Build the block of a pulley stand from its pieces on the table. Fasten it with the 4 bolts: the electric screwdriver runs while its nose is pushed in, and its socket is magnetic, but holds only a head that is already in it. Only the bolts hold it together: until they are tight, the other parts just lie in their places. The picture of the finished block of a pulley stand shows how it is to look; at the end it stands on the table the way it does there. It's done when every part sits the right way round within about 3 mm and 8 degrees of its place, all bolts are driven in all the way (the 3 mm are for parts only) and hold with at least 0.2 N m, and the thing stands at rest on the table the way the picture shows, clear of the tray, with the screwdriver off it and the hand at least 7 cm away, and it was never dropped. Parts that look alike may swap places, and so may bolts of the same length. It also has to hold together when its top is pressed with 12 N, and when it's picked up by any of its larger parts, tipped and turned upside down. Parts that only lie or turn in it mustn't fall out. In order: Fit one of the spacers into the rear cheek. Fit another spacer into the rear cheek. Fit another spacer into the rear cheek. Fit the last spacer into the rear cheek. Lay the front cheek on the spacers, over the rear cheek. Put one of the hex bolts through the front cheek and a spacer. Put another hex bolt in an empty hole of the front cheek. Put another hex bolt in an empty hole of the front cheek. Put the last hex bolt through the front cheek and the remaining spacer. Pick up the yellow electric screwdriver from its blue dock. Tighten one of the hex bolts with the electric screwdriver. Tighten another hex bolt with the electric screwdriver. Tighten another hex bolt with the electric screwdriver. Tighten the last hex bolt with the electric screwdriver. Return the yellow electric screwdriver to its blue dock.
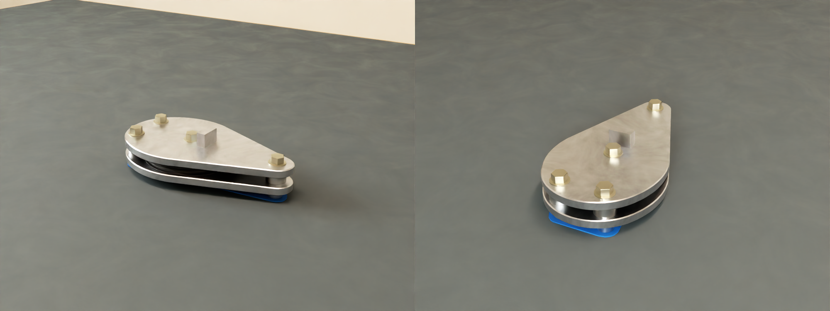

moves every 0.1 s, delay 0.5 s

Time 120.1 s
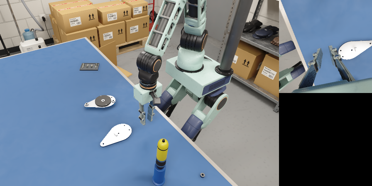C540 R509666408500600501416500446025e545532455

R535501462499522500500
R534501461499522500500
R535501461499522500500e522514478
R534501462500522499500
R534501463500521499500
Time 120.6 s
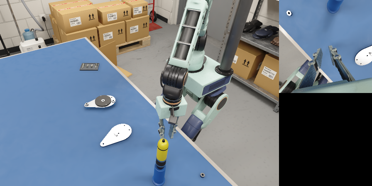C540 R528666386500600501401500485025e555535445

R531504466499520500500
R528509472499518500500
R520515479499515500500
R511521488499512500500
R504520495499507500500
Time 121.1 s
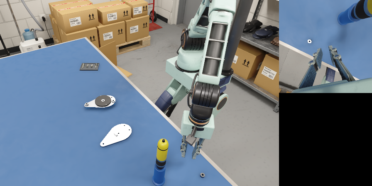C540 R547666365500600501403500526025e565542433

R501516499499503500500
R500509500
R499504501
hold
R500500500
